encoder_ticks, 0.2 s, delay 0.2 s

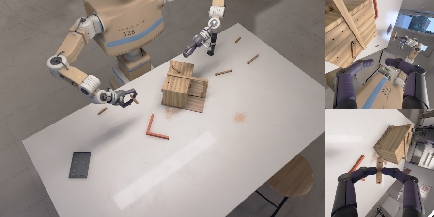R joints 95 57 -90 83 -64 43 39, 440 -253 971, 2 75 -66, 1 66 75, 7, tips 0 -13 129, 0 11 130. L joints 108 52 -108 107 -23 35 -85, 406 101 1045, 0 -87 -49, 28 -47 84, 22, tips 0 19 130, 0 -19 131. Torso joints 457. Base. Camera 1191 -621 2135, -44 33 -84, 59 81 0
3128,2693,1022,2997,1325,2538,2497,7,0,-13,129,0,11,130,3279,2641,824,3268,1789,2446,1082,22,0,19,130,0,-19,131,457,0,0,2048

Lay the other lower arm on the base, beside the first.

2921,2724,1215,3155,1563,2543,2695,0,0,-6,125,0,-2,123,3064,2567,888,3235,2049,2387,956,22,0,20,131,0,-19,131,457,0,0,2048
